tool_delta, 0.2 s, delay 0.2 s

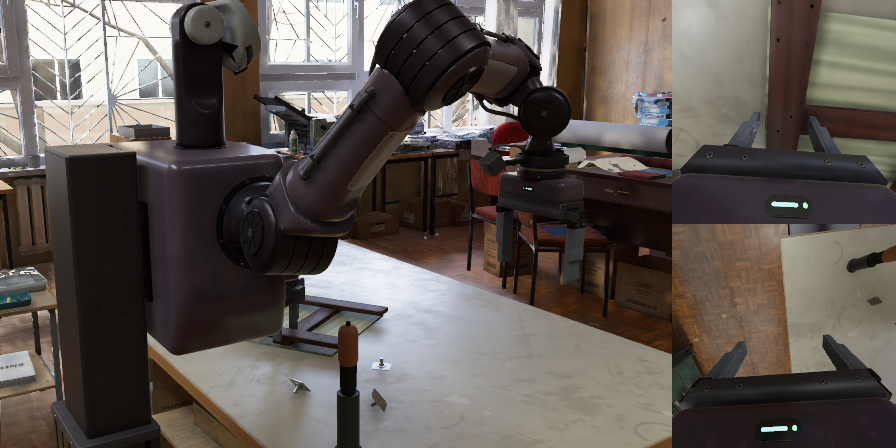R 277 270 995, 0 100 0, -54 0 84, 110. L -123 618 1668, -2 100 1, 43 0 90, 68. Base. Camera 651, 0 21 98, 100 0 0

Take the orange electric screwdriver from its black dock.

R500500500500500500500 L501501455
